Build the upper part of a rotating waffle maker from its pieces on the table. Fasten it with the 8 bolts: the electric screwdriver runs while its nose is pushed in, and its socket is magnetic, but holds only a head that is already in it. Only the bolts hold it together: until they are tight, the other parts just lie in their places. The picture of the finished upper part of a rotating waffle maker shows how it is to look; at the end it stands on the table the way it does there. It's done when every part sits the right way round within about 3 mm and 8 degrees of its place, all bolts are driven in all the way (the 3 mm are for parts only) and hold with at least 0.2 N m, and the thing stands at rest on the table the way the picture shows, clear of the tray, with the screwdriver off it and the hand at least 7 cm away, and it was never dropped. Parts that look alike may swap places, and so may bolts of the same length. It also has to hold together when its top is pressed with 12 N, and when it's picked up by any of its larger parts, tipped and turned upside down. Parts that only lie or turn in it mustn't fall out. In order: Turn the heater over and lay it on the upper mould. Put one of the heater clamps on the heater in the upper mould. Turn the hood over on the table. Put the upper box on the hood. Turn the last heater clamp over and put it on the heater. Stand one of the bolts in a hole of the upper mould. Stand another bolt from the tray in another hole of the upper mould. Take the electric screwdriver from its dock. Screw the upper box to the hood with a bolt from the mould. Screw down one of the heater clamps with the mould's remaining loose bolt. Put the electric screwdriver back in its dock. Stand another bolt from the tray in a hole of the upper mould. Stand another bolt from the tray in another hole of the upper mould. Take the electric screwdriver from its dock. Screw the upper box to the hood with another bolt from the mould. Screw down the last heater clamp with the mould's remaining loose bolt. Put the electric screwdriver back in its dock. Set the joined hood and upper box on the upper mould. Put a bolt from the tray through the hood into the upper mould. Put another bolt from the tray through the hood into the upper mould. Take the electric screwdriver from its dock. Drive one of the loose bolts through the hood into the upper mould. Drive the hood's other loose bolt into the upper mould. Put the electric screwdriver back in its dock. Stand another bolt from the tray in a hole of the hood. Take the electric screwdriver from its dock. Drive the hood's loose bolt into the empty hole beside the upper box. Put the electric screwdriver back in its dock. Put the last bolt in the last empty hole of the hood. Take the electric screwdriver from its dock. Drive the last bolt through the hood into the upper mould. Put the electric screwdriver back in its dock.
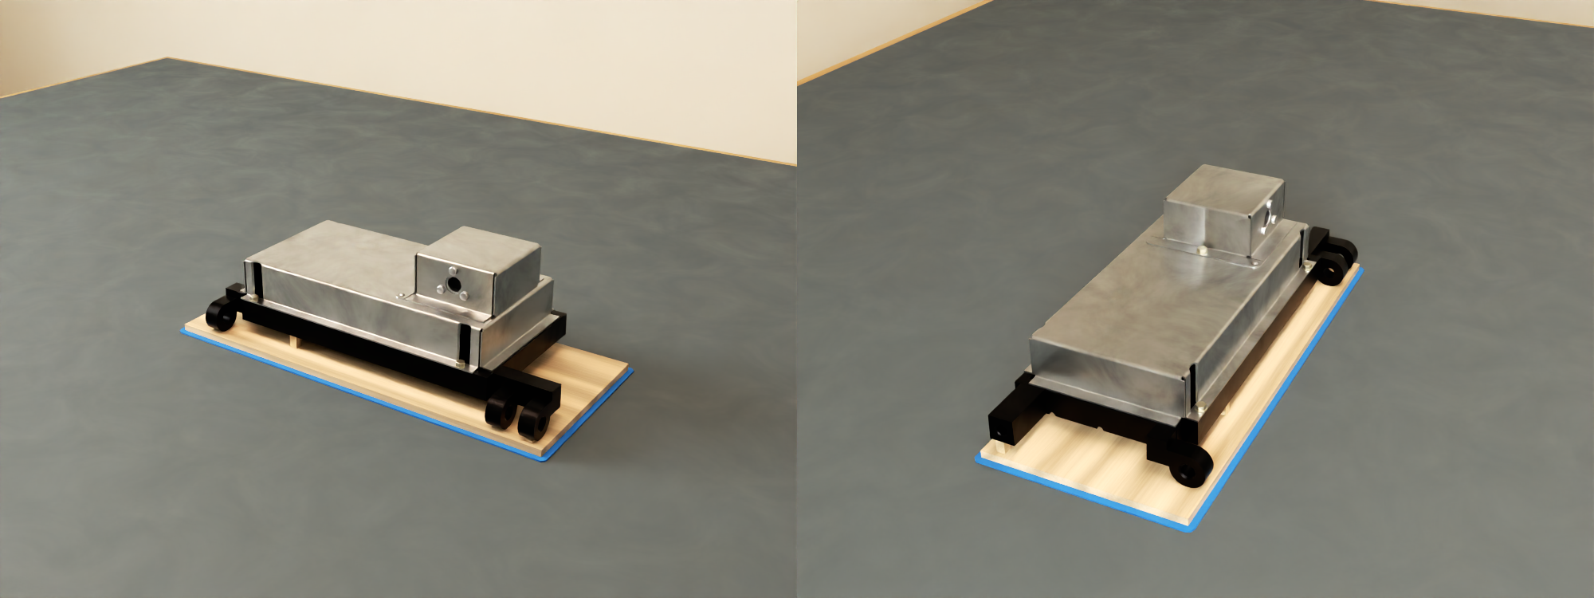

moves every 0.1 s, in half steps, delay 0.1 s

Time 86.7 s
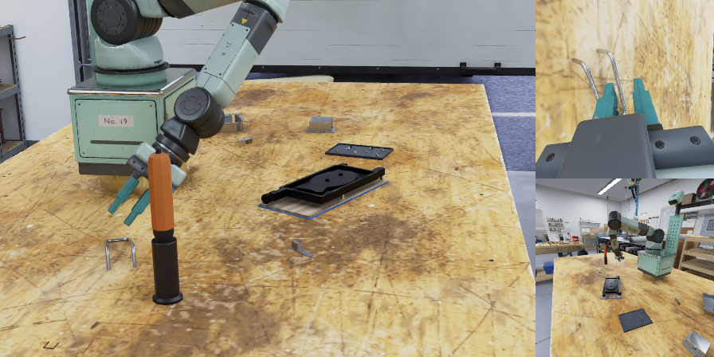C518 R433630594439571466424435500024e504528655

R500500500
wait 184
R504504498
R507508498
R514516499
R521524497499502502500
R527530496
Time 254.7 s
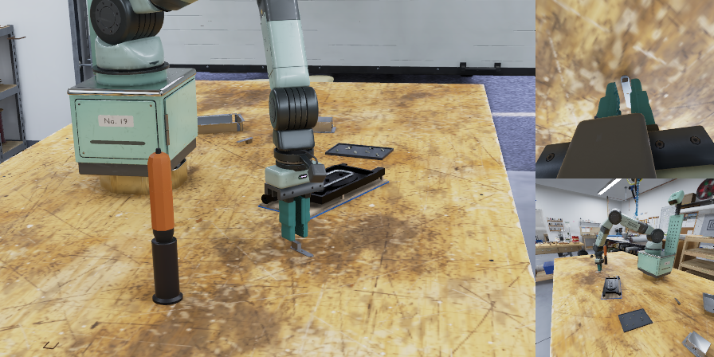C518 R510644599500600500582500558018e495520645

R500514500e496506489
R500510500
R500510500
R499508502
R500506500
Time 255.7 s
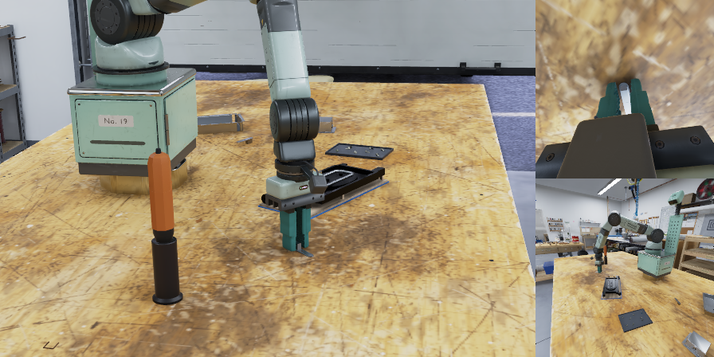C518 R511648599500600500582500558007e495522643

hold
hold
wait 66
R500496500
R500492500
R500486503500494500500
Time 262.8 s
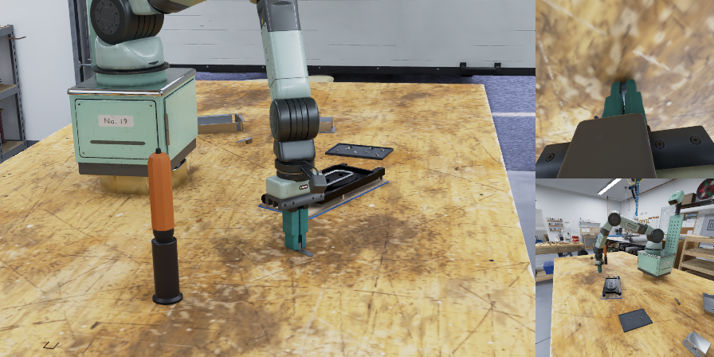C518 R511647599500600500581500558007e494522644

R502480507500488500500
R505476512500480500500
R505476519500472500500
R507476524500466500500
R507478526500462500500
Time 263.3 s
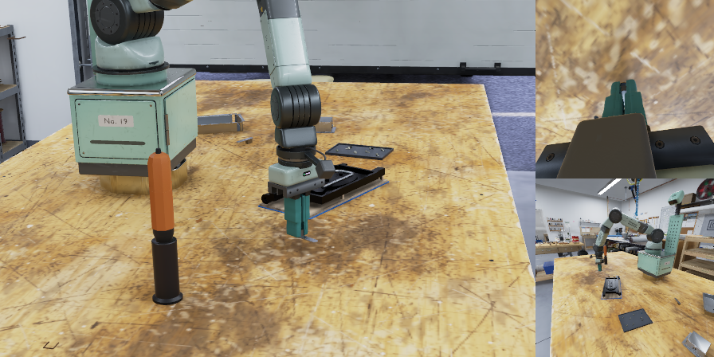C518 R512640603500600500566500575007e493516646

R511480527500462500500
R511482530500462500500
R513484531500462500500
R511486530500462500500
R511486530502460501500
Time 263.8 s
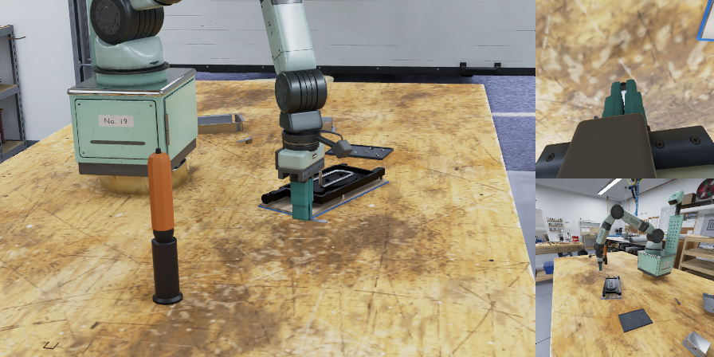C518 R515637610500600499539500592007e492510650

R511488530503462500500
R513488531501462498500
R512490533500462500500
R513492534500462500500
R513492531500462500500
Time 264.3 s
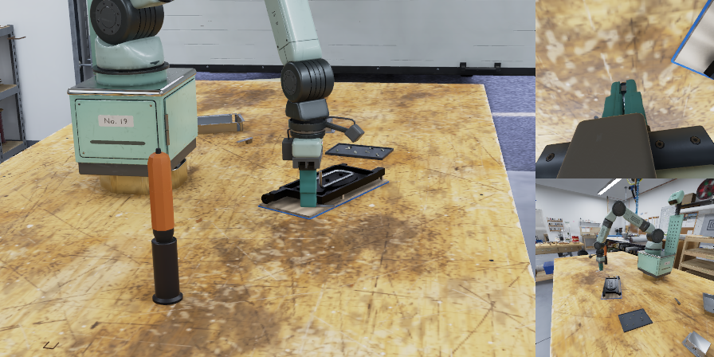C518 R518634619500600500501500600007e492506653

R512492533500462500500
R513492534500462500500
R513492531500462500500
R512494533501462498500
R512494533501460498500e495490503
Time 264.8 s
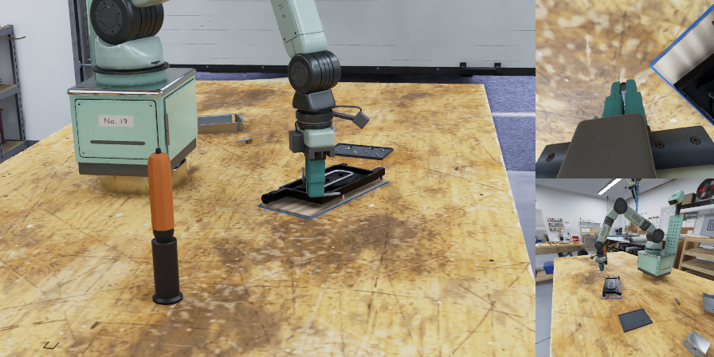C518 R521632627500600500470500595007e492503656

R513492531500460500500
R513492531500462500500
R513494534500462500500
R512498533500462500500
R512498533500462500500
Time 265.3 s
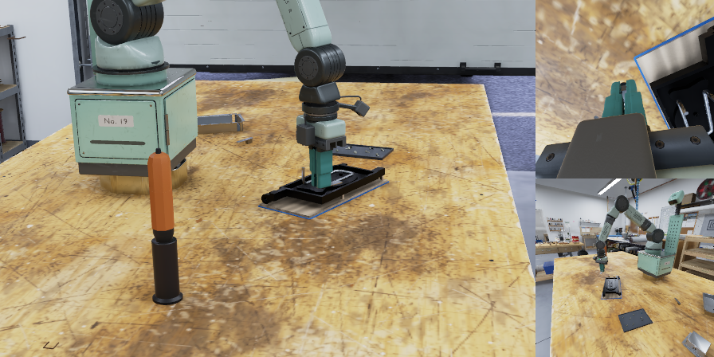C518 R525630637501600500436500577007e492501659

R510498535500462500500
R510496535500462500500
R510496535500462500500
R513496534500462500500e499496502
R513498534501462498500
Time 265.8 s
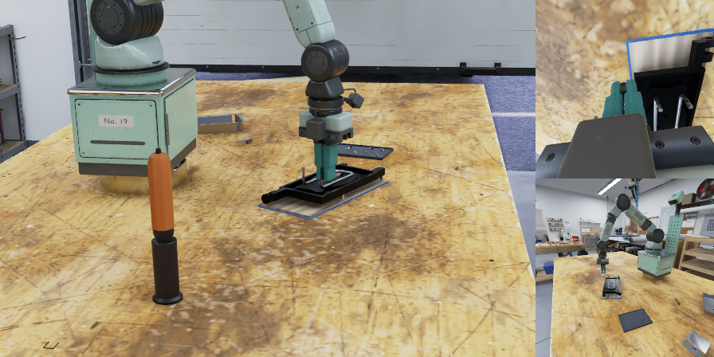C518 R528630645500600500415500553007e492499662

R513498531501462498500
R512500533500462500500
R513500534500462500500
R510500535500462500500
R512498536500460500500
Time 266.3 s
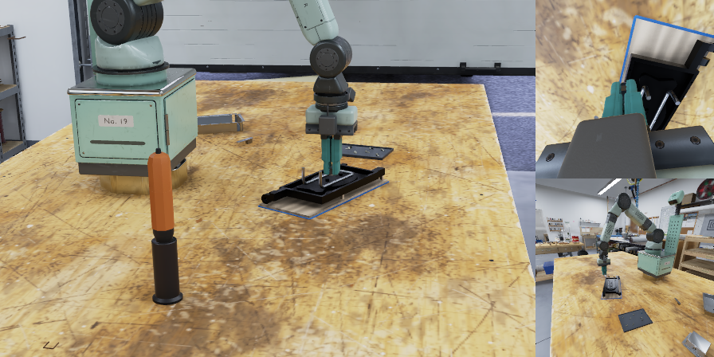C518 R531629655501600501401501517007e493499664

R512500536500460500500
R513500534500462500500
R512502536500462500500
R513502534500462500500
R512504533501462498500
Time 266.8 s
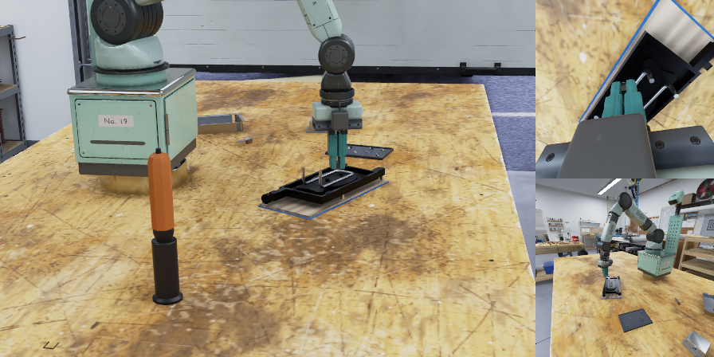C518 R535630663501600501401501485007e495500667

R512504533501462498500
R510504535500462500500
R513504534500462500500
R512506533500462500500
R512508533500460500500
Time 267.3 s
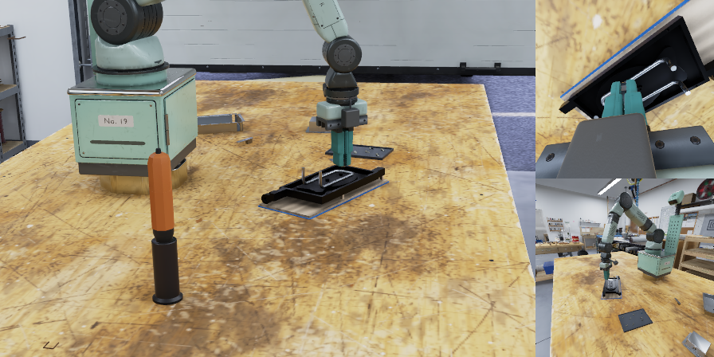C518 R538631672501600501412501452007e497501669

R511510530500462500500
R511510530501462498500
R510514529501464498500
R508520525500470500500
R506522518500480500500
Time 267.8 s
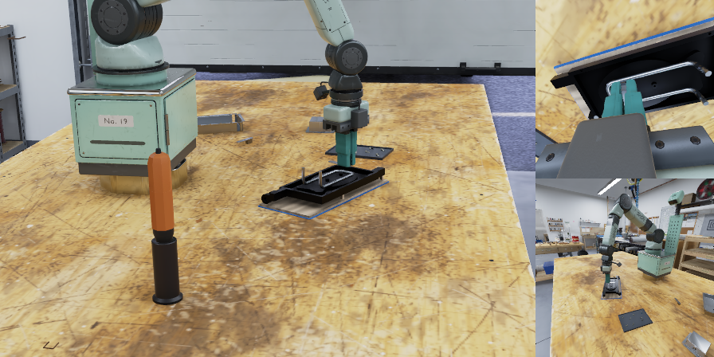C518 R541634679501600502432502426007e500505671

R502518510500488500500
R500512503
hold
hold
R500500500
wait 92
R500504500
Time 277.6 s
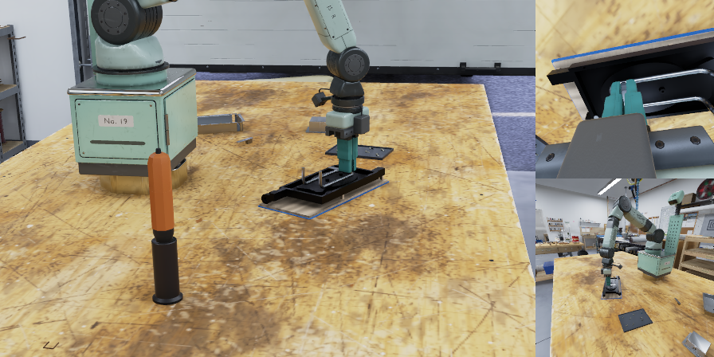C518 R541637680500600502436502423007e502507672

R501506498
R501506498
hold
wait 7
R502502501
R502504501
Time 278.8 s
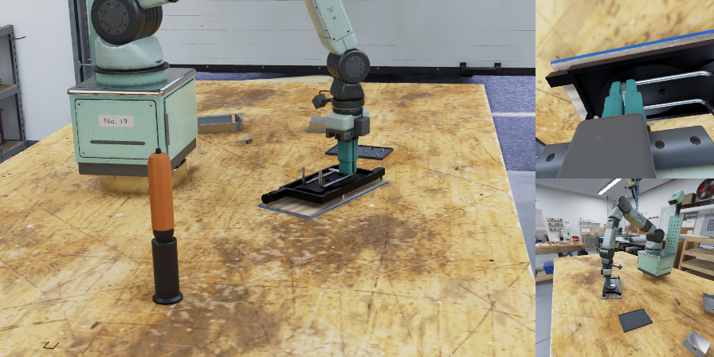C518 R541638680500600502436502423007e502508672

R500506500
hold
R500500500
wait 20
R500500500500500500514
R500500500500500500511
hold
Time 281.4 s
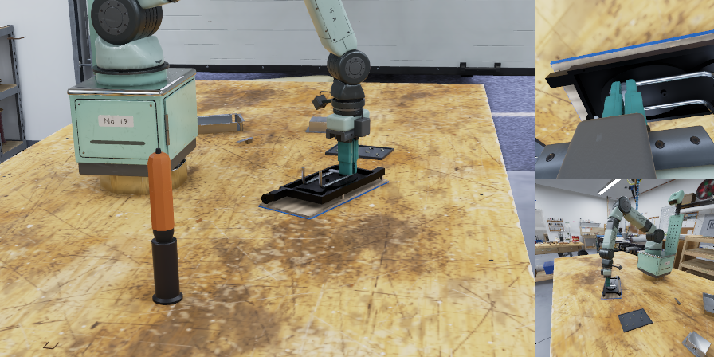C518 R541639680500600502436502423015e503508672

hold
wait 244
R500496500
R499490502
R491480511502496501500
R479472529504492501500
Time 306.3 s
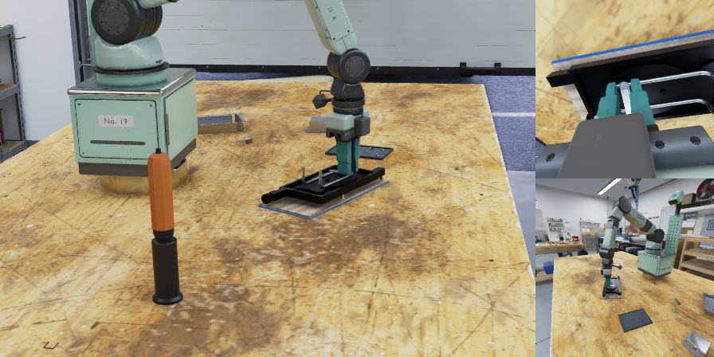C518 R541637681500600502436502423018e501507672

R467466550507490501504
R454468568510486500500
R444472584514484501500
R440480588514482501500
R439484587514482501500
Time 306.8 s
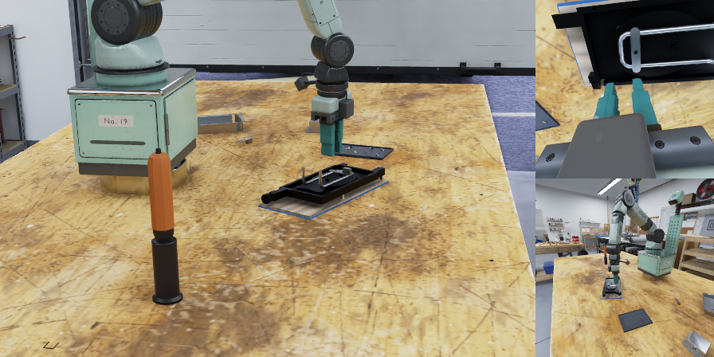C518 R529629699499599511447509415022e497498675

R436486590514482501500
R436488587516482500500
R437492586514482499500
R438494589514482499500
R440494588514482499500
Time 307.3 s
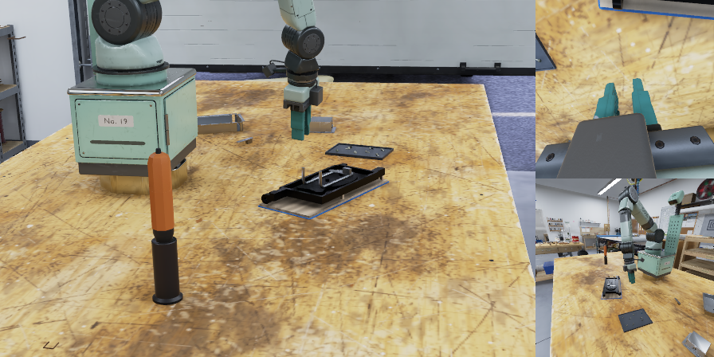C518 R514626720497597522461519410022e495494683

R440494588514482499500
R439494587514484499500
R438496591517482498500
R438498591515482497500
R440498588515484497500
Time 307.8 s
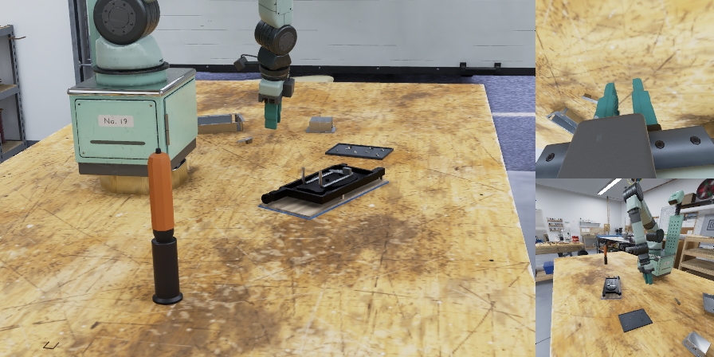C518 R498625744494594534476532408022e497494696

R440498588515484497500
R439500590517484496500
R436504590515484494500e493512590
R435506592515482494500
R436504590515484494500
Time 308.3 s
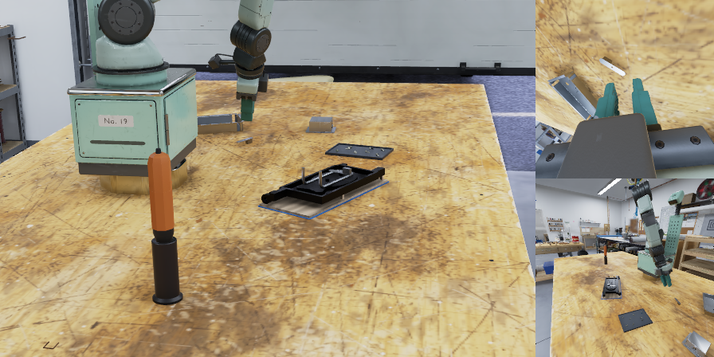C518 R482625768492589545491545411022e496497717

R439504590515484494500
R438506589515484494500
R439510587516484493500
R439514587516486493500
R447520581514488493500e470534581
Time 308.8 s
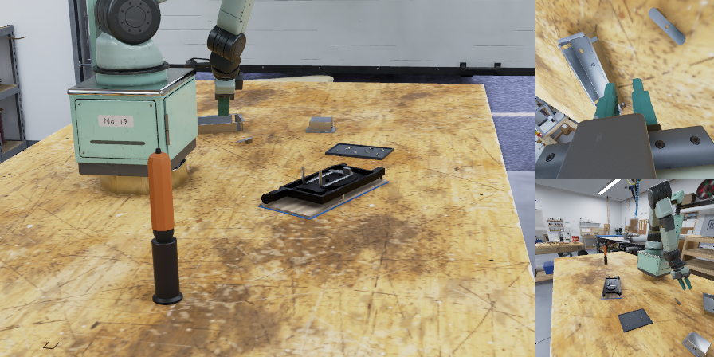C518 R466627792490582556507557418022e491504739

R456526573512490495500
R467526556509492495500
R481522536
R492516519
hold
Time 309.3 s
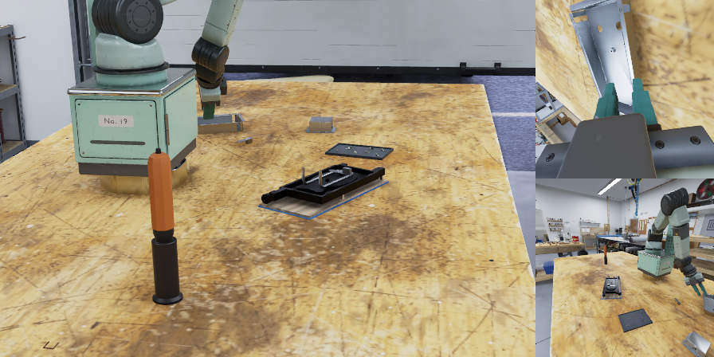C518 R457634807489578561515562423022e487512752

hold
hold
hold
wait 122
R500506503
R500514503
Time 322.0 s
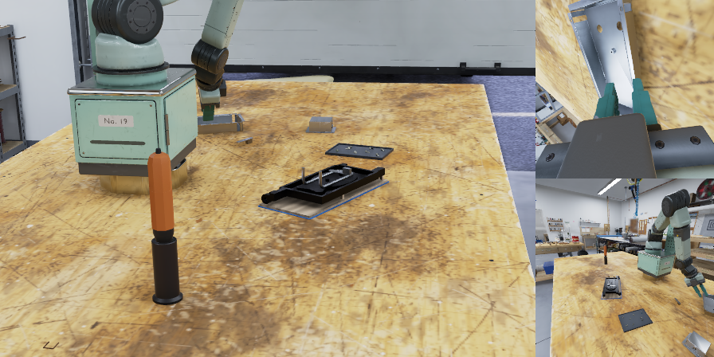C518 R457635808489578561515562423022e487513752

R501524506
R500532510
R498532512500498500500
R498528512
R498520512
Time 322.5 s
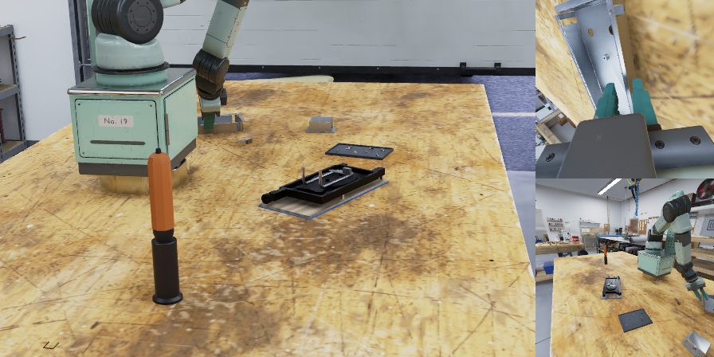C518 R457642810489578561516562423022e488520756

R498512509
R499506504
hold
hold
R500500500500500500478
hold
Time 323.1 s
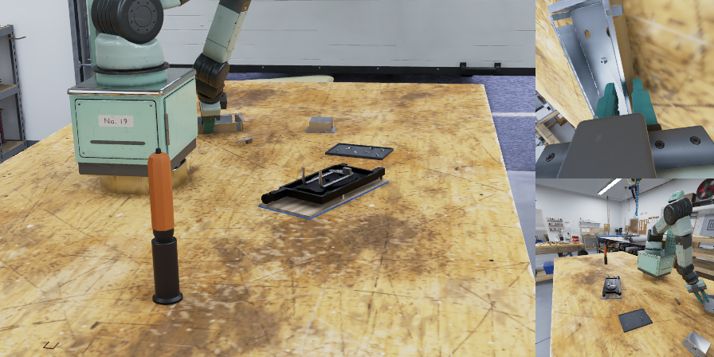C518 R457643811489578561516562423022e488522757

hold
hold
hold
R500498500
R500498500502500501500
hold
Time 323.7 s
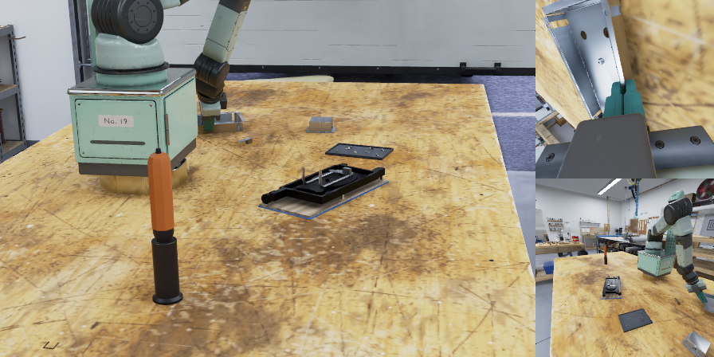C518 R457643811489579561516562423006e488522757

hold
hold
hold
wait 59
R500494500
R500488500502502501500
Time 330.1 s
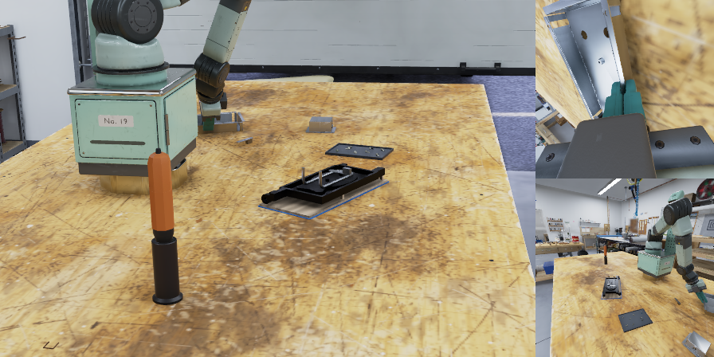C518 R457643811489579561515562423005e488521757

R500476500499502504500
R498468499495504512500
R498458499489506520500
R500452497484508526500
R500446497480510528500
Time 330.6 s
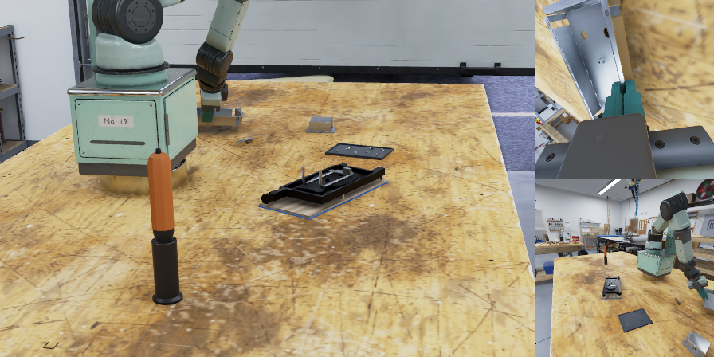C518 R456634811481581555504557418005e491514749

R500448497479512529500
R497446500479512529500
R496446499479512529500
R494448498477512528500
R495450496476512527500
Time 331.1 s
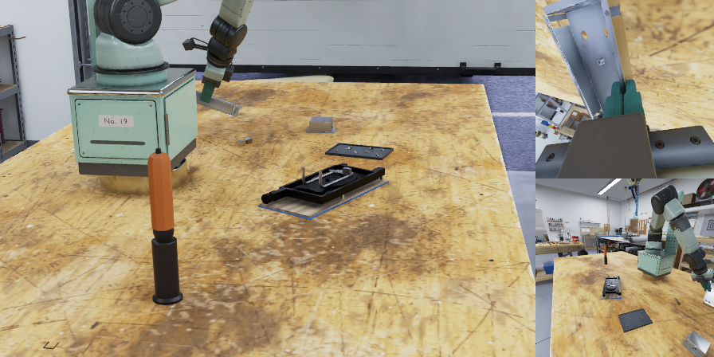C518 R455621810464584540482536408005e493507739

R494450498476512527500
R495450496476512527500
R494450495474512525500e499490489
R492450494474510525500
R492450494473510524500
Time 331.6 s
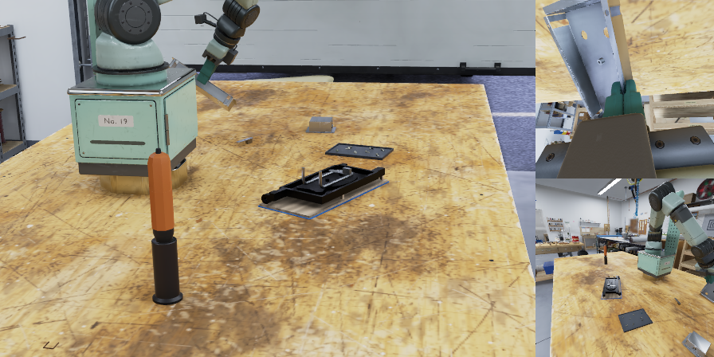C518 R453607808446581523466504406005e493503736

R494450492473512524500
R491450492471512523500
R489452491471510523500
R486452489469508521500
R483454486469510521500
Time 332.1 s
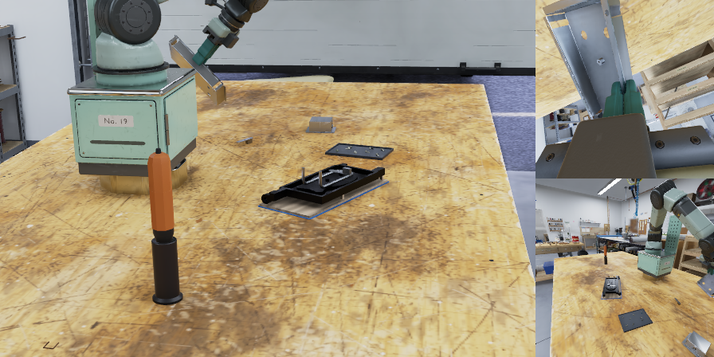C518 R451594805432573507460471413005e490501737

R479458485468510520500
R474466481468508520500
R471482476468506520500
R472500474468506520500
R472518477466506519500e513538521
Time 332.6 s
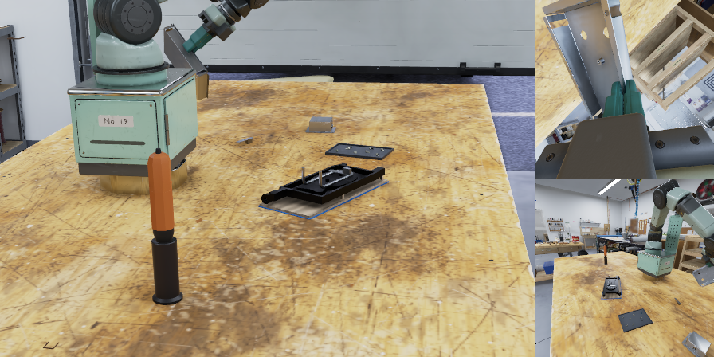C518 R444589800420559492462440429005e489502740

R475532480465506518500
R481542485466506516500
R485546490466504516500
R488546493466504516500
R491548492463504516500
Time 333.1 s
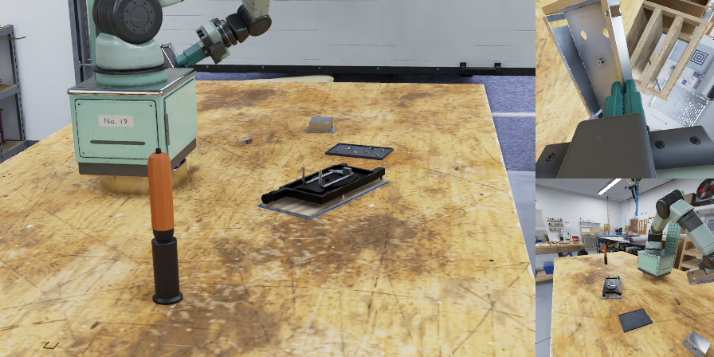C518 R439600797412544481470418451005e492517749

R492550494463502516500
R492552494463500516500
R494552495465500515500
R495550496466500513500
R495550496467500512500
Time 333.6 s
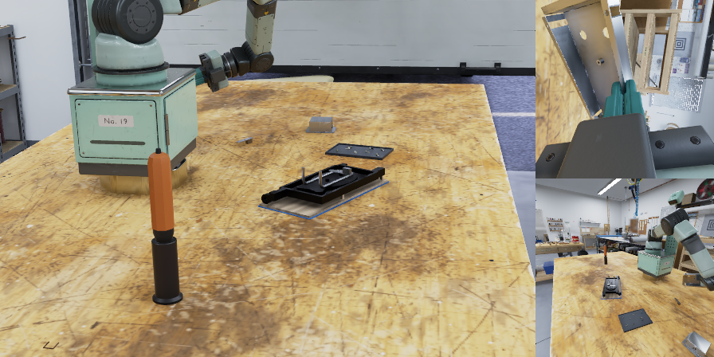C518 R438614795407521470483403484005e492538759

R495548496474500510500
R497538497484500507500
R497524500491500505500
R498512499
hold
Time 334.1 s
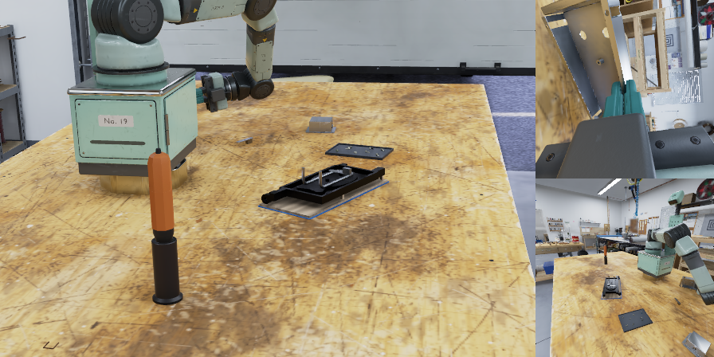C518 R437622795406514468487401496005e490551763

hold
hold
hold
hold
hold
hold
hold
hold
hold
hold
R500498500499500502500
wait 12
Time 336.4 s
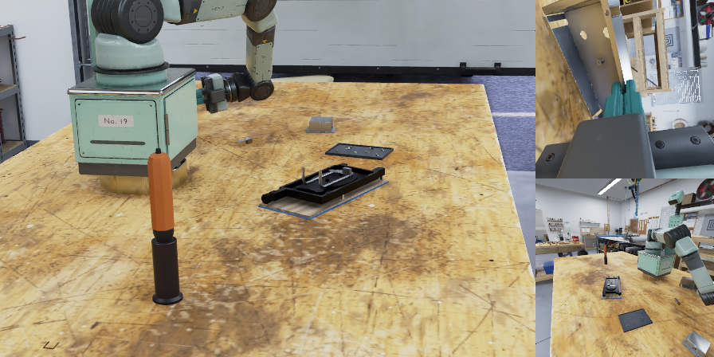C518 R437622795406514468487401496005e490551763

hold
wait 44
R500500500
R500502500497500503500
R500504500499500504500
R500504500498500506500
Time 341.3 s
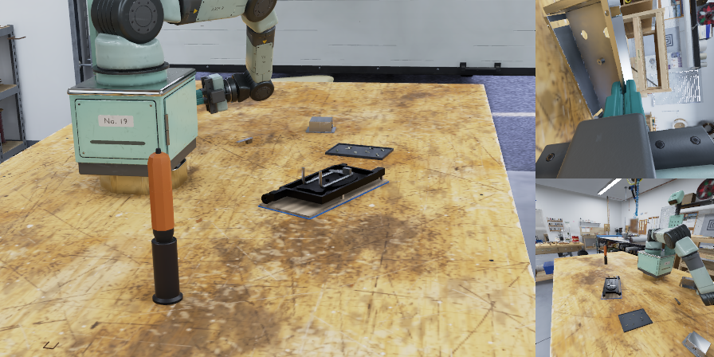C518 R437623795406512467488401496005e490552763

R501506498499500507500
R501506498499500507500
R500506500498500506500
R500506500
R500508500
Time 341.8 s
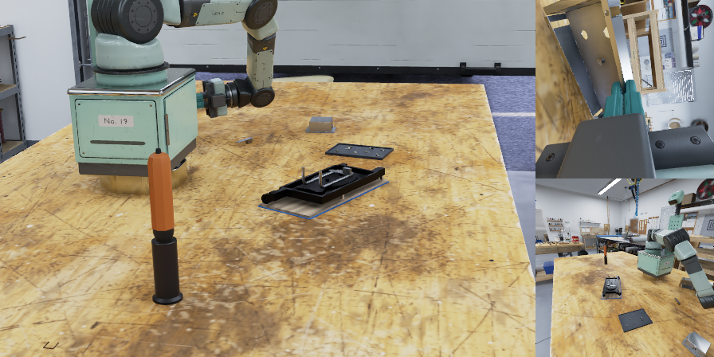C518 R437624795406508467493400497005e490556763

R500508500
R500506500
hold
hold
hold
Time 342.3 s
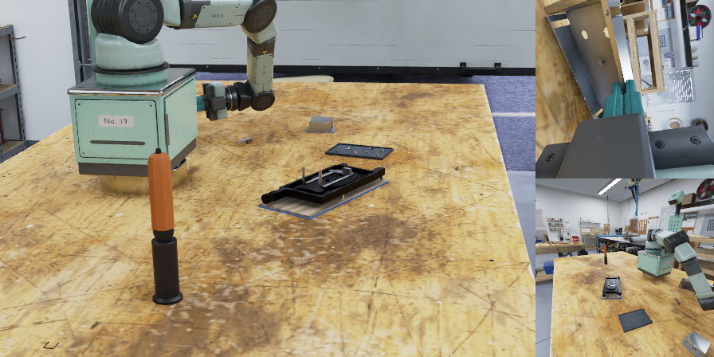C518 R437626795406508467493400498005e490557763

hold
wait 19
R500500500500500500514
R500500500500500500511
hold
hold
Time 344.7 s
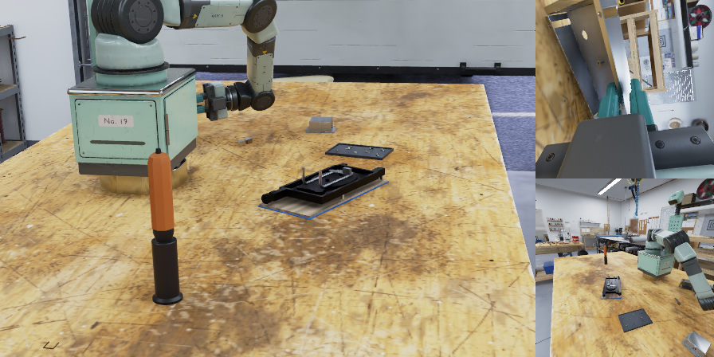C518 R437626795406508467493400497019e490557763

hold
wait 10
R500500500500500500508
R503498503503500497500
R507498504505500491515
R510500503504502485500
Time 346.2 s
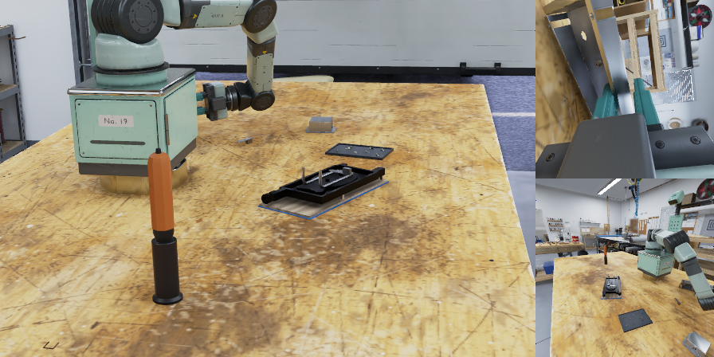C518 R438626795406511468490401496036e490556763

R510500503505500481514
R510502503509500476500
R507506504510500472514
R509510502511500470500
R506510502511500470514
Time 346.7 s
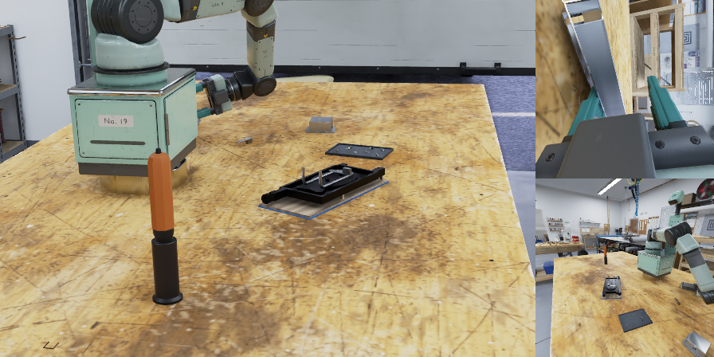C518 R440627796410531469471405490064e489543763

R503512500511500470500
R500516500511500468512
R500520500510500469500
R499520502511500470504
R500524500510500472500
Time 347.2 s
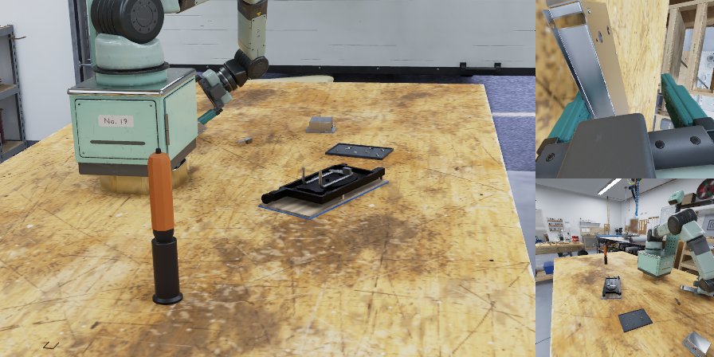C518 R441631796424559474444419481094e484530764

R500528500510500472500
R501532498509500474500
R503530500508500475500
R503524500509500476500
R503516503509500476500
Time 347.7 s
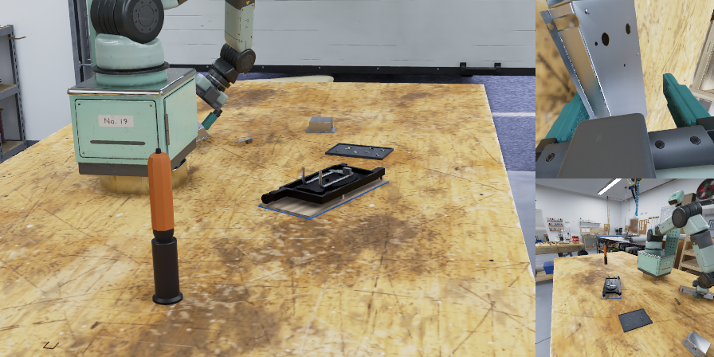C518 R441639796440577480427437475094e478523766

R503510503508500478500
R505508504508500478500
R504508501508500478500
R504508501507498479500
R502506501507498482500
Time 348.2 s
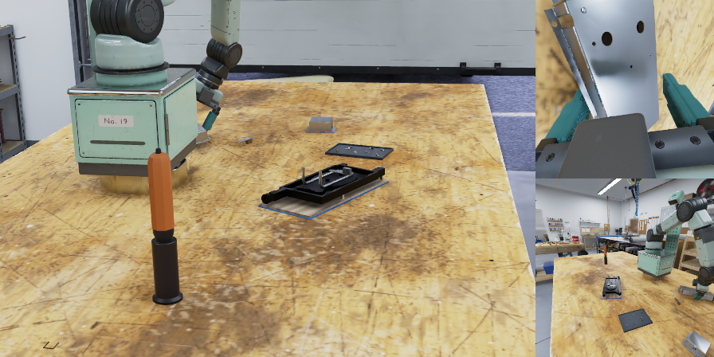C518 R442642796456589485416454471094e470516768

R503506503506500484500
R502504501505500488500
R502504501
R503502503501500496500
hold
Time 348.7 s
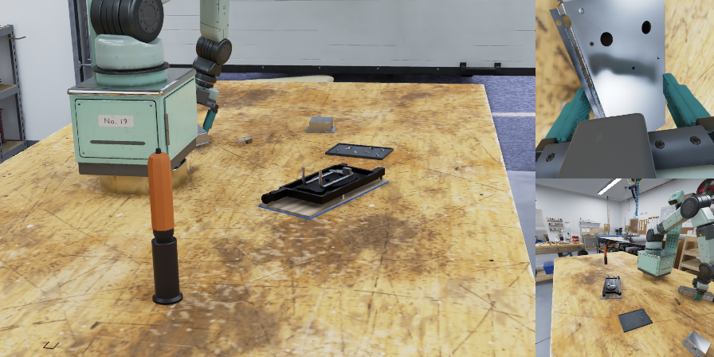C518 R443643797465593488412463470094e465514770

R503500503500500500500
R506500502
R509498502
R510498503
R509500502
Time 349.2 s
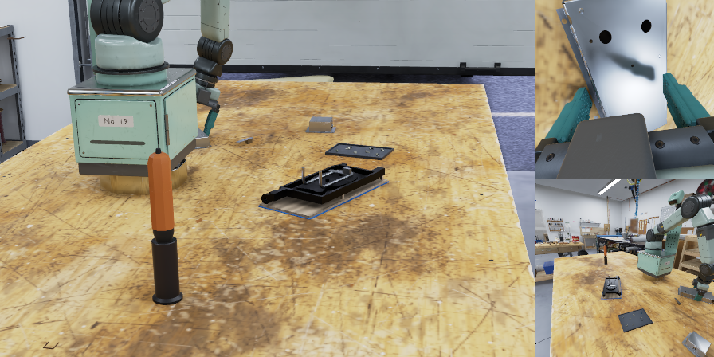C518 R444643797465593488412463470094e466514770

R504500501
hold
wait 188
R503498500
R506492499
R516480503503496500500
